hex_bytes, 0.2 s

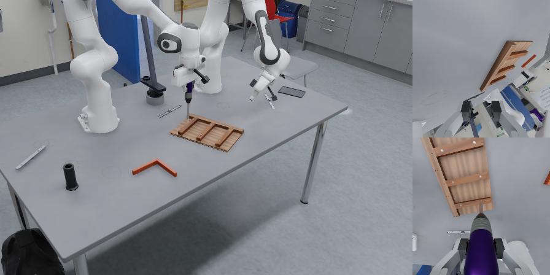R -48 736 1573, 0 100 0, -61 0 -79, 35. L 274 867 1757, -57 73 -37, -11 -52 -85, 28. Camera 986, 2 54 84, 100 -4 0

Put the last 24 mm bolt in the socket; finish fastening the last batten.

76387D8B8800800800FEF8C66756C19D291DAB1A73
